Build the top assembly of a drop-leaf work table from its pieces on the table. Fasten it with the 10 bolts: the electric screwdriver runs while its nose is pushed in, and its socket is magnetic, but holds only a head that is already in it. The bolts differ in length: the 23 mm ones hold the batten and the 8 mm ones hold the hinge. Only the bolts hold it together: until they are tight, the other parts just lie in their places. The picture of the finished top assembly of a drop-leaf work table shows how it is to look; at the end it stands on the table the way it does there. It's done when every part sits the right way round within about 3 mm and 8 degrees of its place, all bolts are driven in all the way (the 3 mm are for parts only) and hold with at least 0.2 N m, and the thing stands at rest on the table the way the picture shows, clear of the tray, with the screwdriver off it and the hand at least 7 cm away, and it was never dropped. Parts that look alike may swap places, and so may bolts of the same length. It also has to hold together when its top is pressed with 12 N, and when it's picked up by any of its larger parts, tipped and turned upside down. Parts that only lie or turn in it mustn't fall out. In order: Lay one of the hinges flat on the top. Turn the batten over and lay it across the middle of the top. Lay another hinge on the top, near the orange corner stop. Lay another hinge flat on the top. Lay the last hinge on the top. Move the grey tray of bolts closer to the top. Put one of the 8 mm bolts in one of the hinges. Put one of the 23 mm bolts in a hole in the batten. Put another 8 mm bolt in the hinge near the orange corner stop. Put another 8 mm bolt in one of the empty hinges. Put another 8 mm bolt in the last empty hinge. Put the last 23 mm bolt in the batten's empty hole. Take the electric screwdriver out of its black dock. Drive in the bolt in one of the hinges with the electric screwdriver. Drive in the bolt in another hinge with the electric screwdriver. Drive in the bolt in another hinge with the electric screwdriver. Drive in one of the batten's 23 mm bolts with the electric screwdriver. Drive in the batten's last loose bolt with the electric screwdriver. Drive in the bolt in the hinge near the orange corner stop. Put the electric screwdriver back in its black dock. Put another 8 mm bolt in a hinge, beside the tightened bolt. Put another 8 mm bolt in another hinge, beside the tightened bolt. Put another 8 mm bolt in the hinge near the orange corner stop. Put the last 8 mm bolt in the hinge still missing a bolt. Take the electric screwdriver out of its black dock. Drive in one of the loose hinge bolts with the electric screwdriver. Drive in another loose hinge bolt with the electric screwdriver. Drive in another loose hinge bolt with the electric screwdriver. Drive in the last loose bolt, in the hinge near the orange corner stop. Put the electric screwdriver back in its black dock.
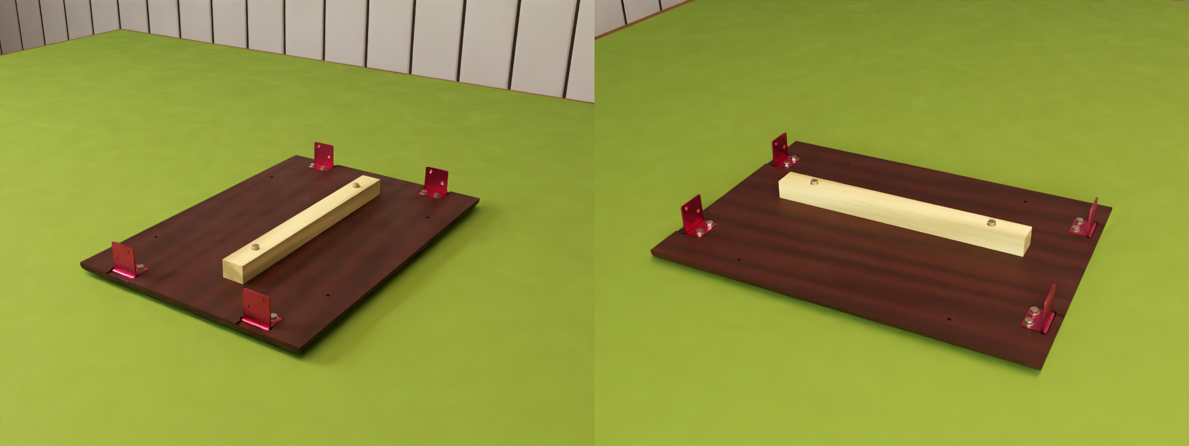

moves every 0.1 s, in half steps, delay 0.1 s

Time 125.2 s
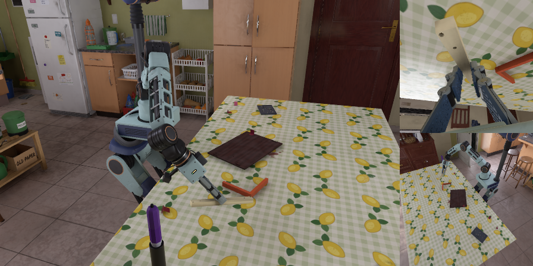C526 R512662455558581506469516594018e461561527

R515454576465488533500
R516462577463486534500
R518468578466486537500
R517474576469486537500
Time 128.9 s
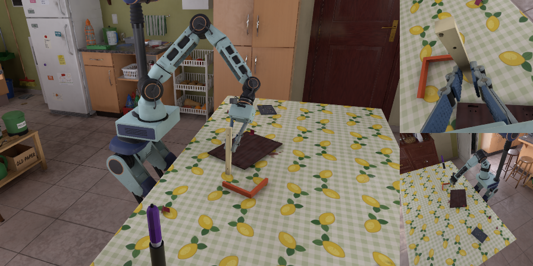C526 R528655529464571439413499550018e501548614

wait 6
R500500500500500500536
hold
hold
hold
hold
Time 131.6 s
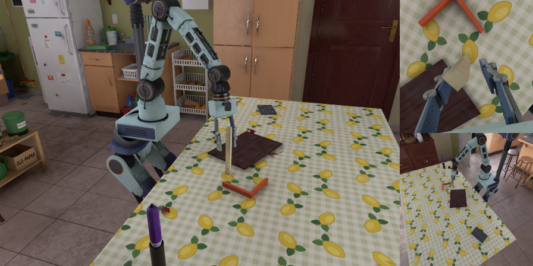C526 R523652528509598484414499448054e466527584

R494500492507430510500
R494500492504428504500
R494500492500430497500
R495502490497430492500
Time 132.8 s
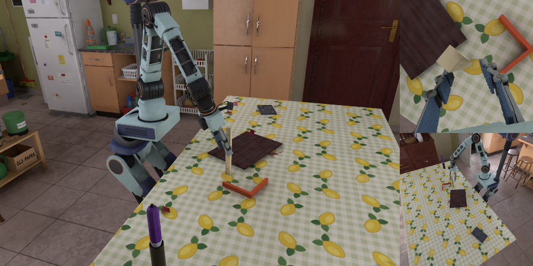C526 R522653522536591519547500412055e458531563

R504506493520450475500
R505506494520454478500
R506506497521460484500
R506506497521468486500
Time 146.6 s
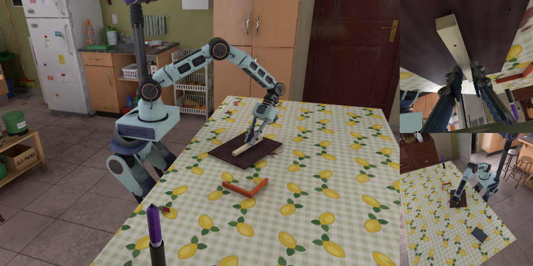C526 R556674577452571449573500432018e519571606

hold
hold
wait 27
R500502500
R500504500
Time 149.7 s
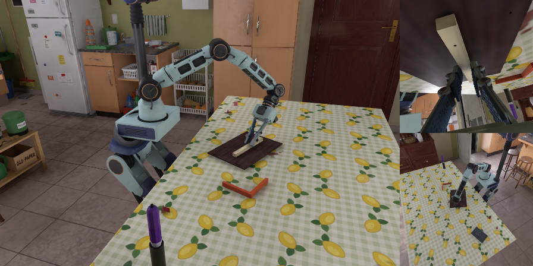C526 R556675577453571447574499432018e520572607

R500506500
hold
R500504500
hold
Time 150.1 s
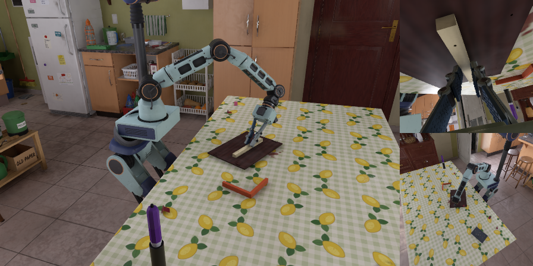C526 R556676577453571447574499432018e520573607

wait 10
R500502500500500500518
hold
hold
hold
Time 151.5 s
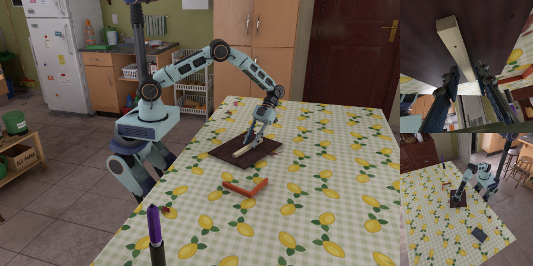C526 R556676577453571447574499432038e520573607

hold
hold
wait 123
R500496500
R500486500
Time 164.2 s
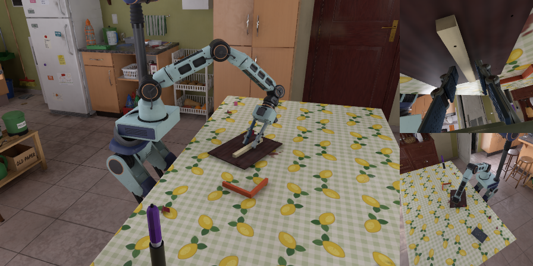C526 R556676577453571447574499432037e520573607

R496472496500500500512
R487458485500502500500
R473456464501504499500
R453472438503508500500
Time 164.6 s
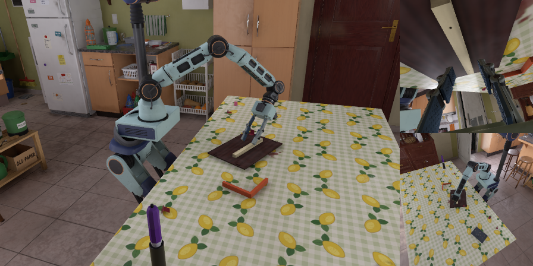C526 R554669574452571448573499432049e518568606

R441486419501510501500
R437492415500512500500
R434494415500514500500
R434496412500516500500
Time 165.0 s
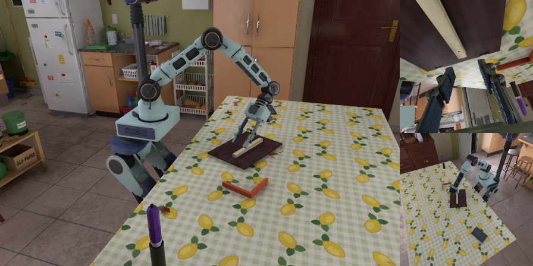C526 R543666560449571452569499427049e512559598

R435498414500516500500
R434498415501516501500
R431498412501518501500
R431502412500518500500
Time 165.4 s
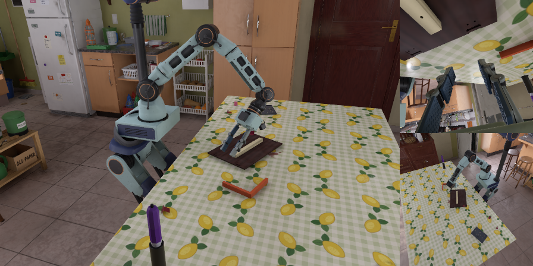C526 R528665541444572459559500420049e507554588

R434502415499518501500
R433500414499520501500
R434502412499518501500
R434502415499518501500
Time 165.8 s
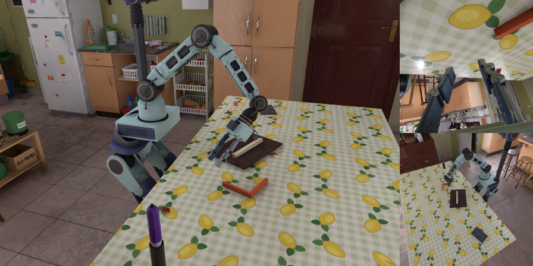C526 R511666520437571468545500411049e504553577

R434502415499518501500
R437504415499516501500
R437506418499516501500
R437506418499516501500
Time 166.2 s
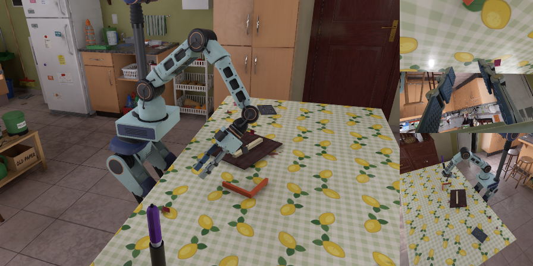C526 R497667501433570477533500406049e502555565

R433508414499516504500
R434512415499514504500
R434514415497512503500
R437514418497510500500
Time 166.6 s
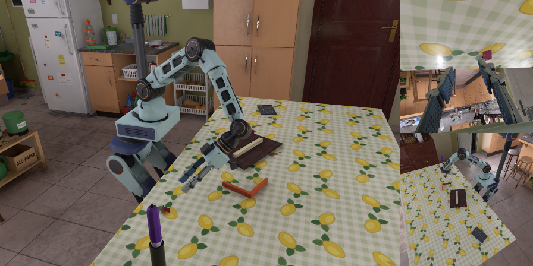C526 R482669483429569485521501402049e499562552

R440518423499508501500
R451526438499506501500
R469528460497504500500
R486526482
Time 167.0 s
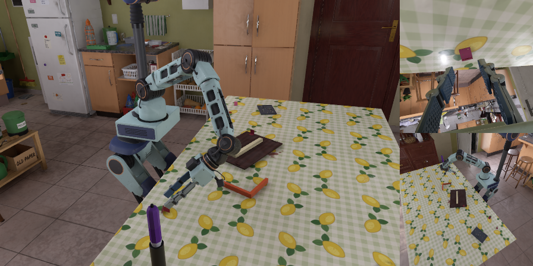C526 R471673469427568490515501401049e495571540

R498518496
R503508500
hold
hold
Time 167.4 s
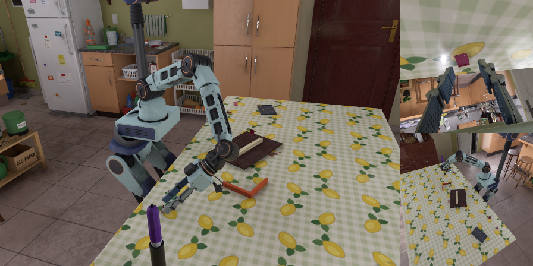C526 R469677466427568489514500401049e495574538

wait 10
R500502500500500500488
R499506501
R500512503
R502516504500502503500
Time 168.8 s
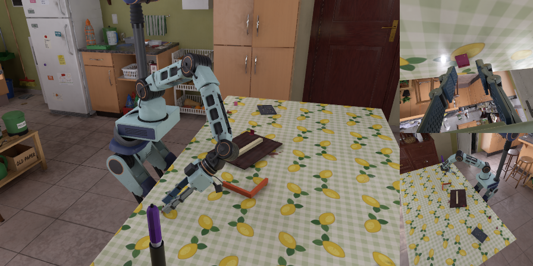C526 R469677467427568489514499401035e495574538

R502516504
R500510503
hold
hold
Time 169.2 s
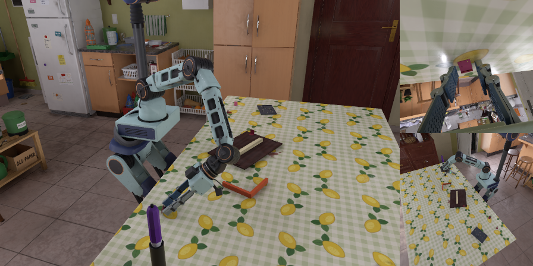C526 R469680467426567490513500401037e496577537

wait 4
R500500500500500500463
hold
hold
hold
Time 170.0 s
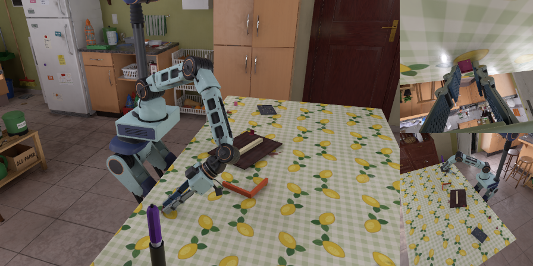C526 R469680467426567490514500401023e496577537

hold
hold
hold
hold
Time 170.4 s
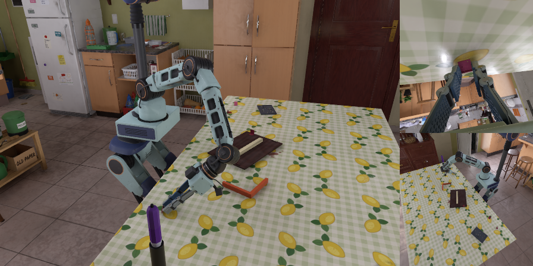C526 R469680467426567490514500401022e496577537

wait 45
R500496500
R500488500501500496500
R500474503505500488500
R502462507512500478500
R503456511520500467500
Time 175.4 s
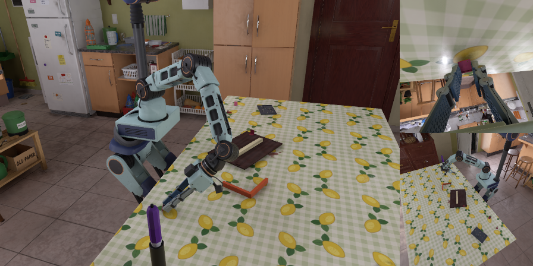C526 R469677468429570491514501401022e494573538

R509460519526498454500
R514464526527496446500
R515470530527496444500
R515482530526494442500
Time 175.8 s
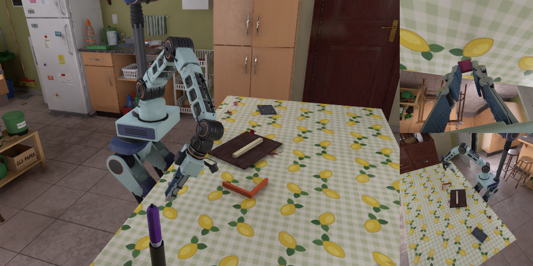C526 R472669472455589502518512402022e477556538

R515490530524494441500
R515494530521494441500
R515500530520494440500
R515508530517494440500
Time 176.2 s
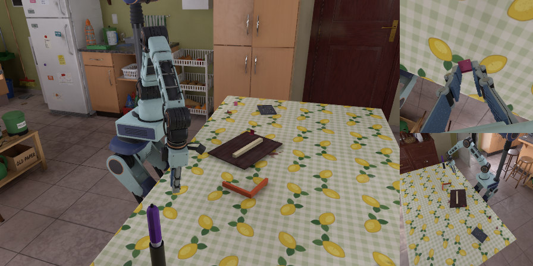C526 R475665478490598516528518406022e456548537

R517516532516494441500
R517522532514494440500
R514532532513494439500
R511540526510496442500
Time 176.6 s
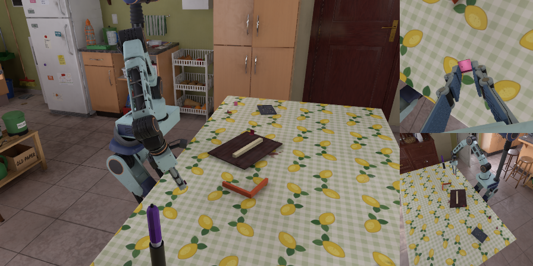C526 R479667484531591527540513409022e437550532

R508542518506498452500
R505538513504500466500
R502530507502500480500
R500520503
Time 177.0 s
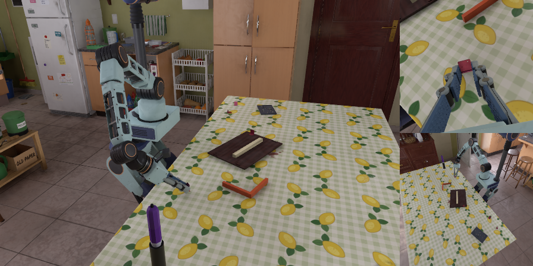C526 R481676489564569533545501411022e420563524

hold
R500502500500500500500
hold
hold
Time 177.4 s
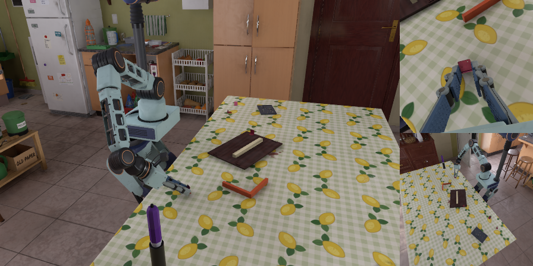C526 R481678490566567533546499411022e418566523

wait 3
R500502500
R500504500
R500508500
R500508500
R500508500
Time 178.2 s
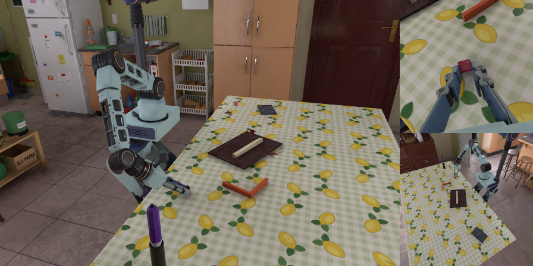C526 R481679490566567533546499411022e418567523

R500500500
hold
hold
hold
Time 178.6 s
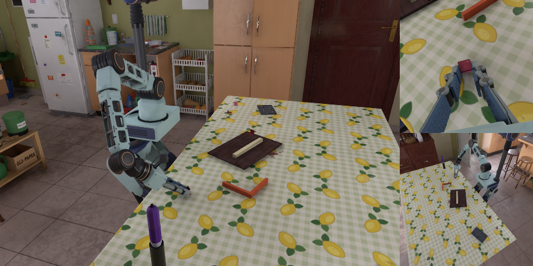C526 R481679489567567533546499411022e418567522

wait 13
R500500500500500500516
hold
hold
hold
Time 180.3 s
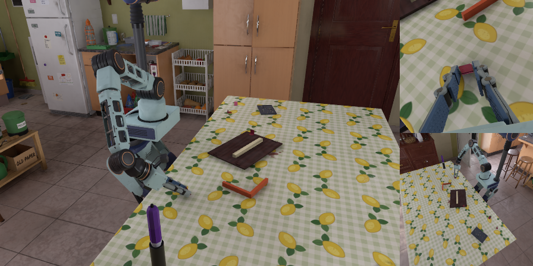C526 R481679490566567533546499411035e418567522

R500500500500500500511
R500494500500500503500
R500488500497500506500
R503486503489500517500
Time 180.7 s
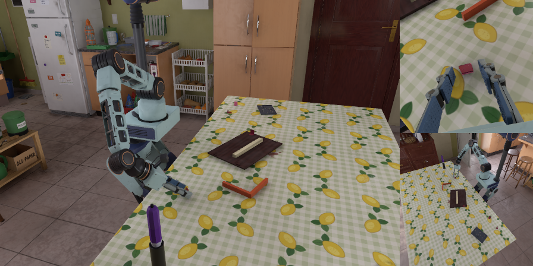C526 R481679489566567533545500411049e419566523

R506488503482500532500
R509490505477500546500
R509490505473500554500
R512488505471500555500
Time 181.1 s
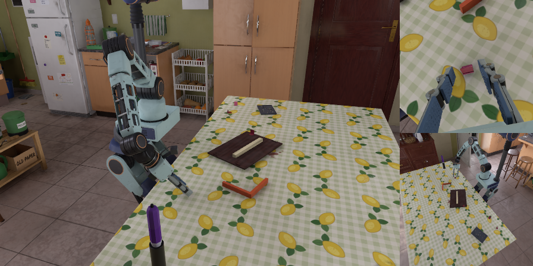C526 R482677490553580526545499411049e430553530

R512490505471500555500
R510492504471500555500
R513494504473500554500
R514496505474500552500
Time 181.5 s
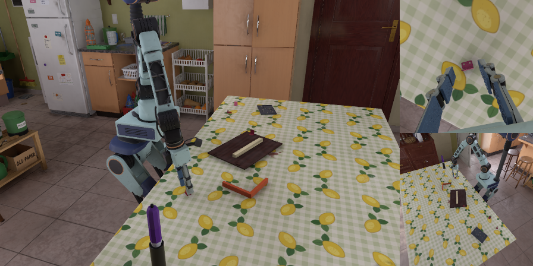C526 R484675491516598508545500411049e454541544

R512498505473500554500
R513498507471500555500
R512500505470500554500
R510502504474500549500
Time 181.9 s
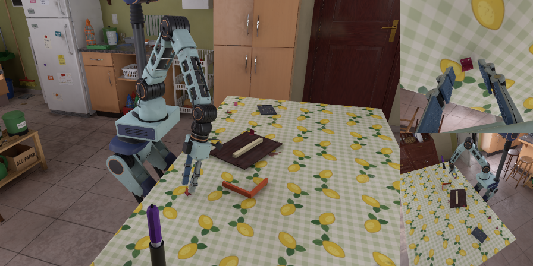C526 R487675493473595486546500411049e479543556

R509502502478500542500
R504506501484500529500
R501510501492500515500
R500508500
